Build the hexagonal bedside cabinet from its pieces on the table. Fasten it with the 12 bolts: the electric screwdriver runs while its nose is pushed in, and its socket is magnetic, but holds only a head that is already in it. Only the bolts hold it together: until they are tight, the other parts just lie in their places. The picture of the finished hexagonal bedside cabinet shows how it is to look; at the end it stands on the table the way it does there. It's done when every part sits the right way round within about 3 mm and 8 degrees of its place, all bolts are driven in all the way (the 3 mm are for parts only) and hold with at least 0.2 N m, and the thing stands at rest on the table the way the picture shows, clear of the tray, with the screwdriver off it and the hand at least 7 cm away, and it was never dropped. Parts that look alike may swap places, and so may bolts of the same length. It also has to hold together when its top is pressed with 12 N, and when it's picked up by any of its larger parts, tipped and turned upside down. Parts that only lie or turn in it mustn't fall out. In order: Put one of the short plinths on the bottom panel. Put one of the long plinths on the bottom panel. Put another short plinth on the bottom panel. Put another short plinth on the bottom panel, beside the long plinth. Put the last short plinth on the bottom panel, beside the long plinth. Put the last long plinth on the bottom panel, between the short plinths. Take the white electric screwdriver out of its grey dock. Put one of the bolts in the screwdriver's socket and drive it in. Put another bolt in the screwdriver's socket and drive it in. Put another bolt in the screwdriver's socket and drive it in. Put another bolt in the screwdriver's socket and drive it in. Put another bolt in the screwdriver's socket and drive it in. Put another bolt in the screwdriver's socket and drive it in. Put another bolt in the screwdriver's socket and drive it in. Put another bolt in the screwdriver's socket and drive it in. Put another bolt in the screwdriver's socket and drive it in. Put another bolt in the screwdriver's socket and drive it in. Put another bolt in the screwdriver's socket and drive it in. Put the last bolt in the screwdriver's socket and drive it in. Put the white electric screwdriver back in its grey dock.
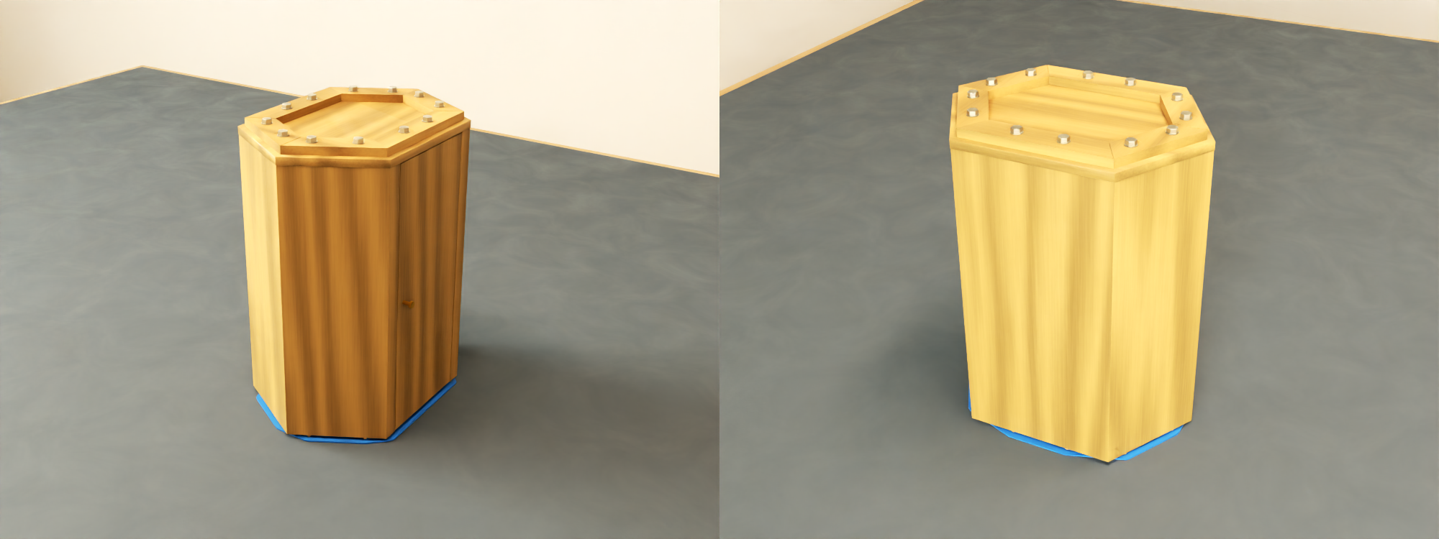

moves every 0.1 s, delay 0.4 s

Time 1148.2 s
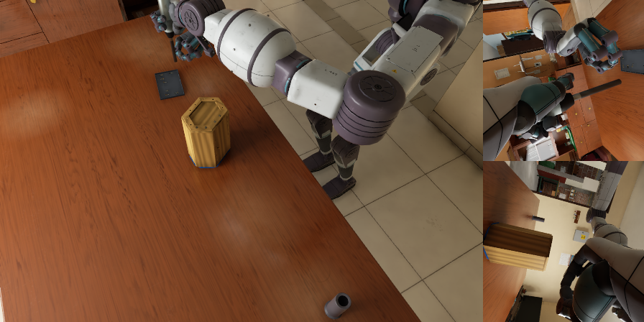C557 R447696481448524418579477443000t524550633i528566635m509556578e505684639 L428661472409542502494490401000t584382598i531457587m507460573e560635372

R499501496500499501500
hold
R500500499
hold
hold
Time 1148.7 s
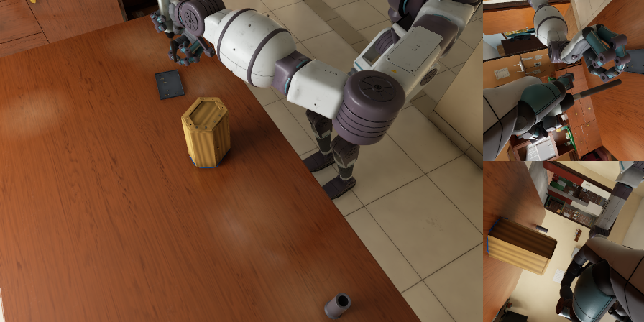C557 R445696476456514411588488454000t524550633i528566635m509556578e502690632 L428662472409542502494490401000t584382598i531457587m507460573e560635372

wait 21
R500499499500497500500
R499499499500495500500
R497499497500491500500
R497500496500488500500
R496500496500487500500
R496500496500487500500
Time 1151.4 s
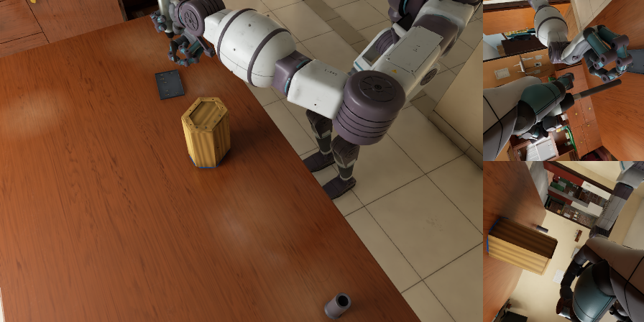C557 R445696476457514411589489455000t524550633i528566635m509556578e501691631 L428661472409542502494490401000t584382598i531457587m507460573e560635372

R496499496500487500500
R497499495500487500500
R498499495500489500500
R498499495500493500500
R500498496501496500500
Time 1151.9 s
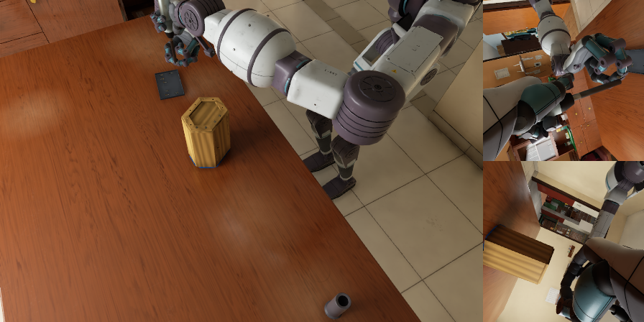C557 R444696474475514404596489473000t524550633i528566634m509556578e496693623 L428662472409542502494490401000t584382598i531457587m507460573e560635372

R501497498
R502496499
R502497500
hold
hold
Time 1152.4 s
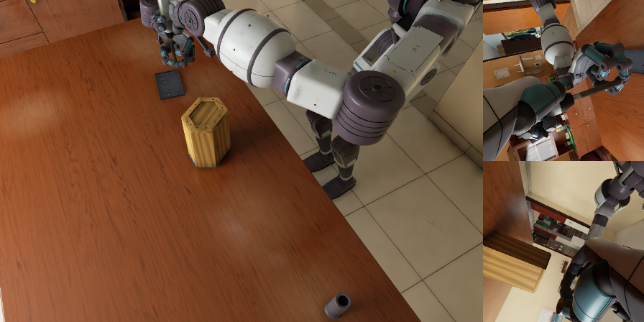C557 R444695471491513401599489489000t524550633i528566634m509556578e491694613 L428662472409542502494490401000t584382598i531457587m507460573e560635372

hold
R500499500
R500499499
hold
R501499498
hold
R501499500
